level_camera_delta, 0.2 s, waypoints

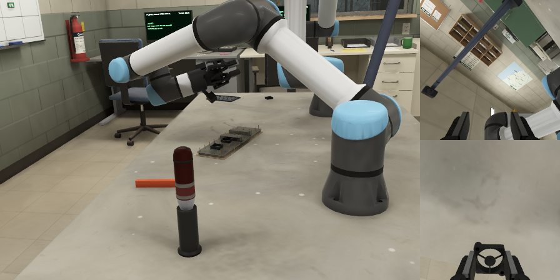R 417 373 2112, -3 100 0, -100 -3 -8, 32. L 67 210 1413, 96 -26 8, 13 69 71, 48. Camera 463, -2 31 95, 100 5 0

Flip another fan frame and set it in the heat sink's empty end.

R461478488499503505498 L500500500
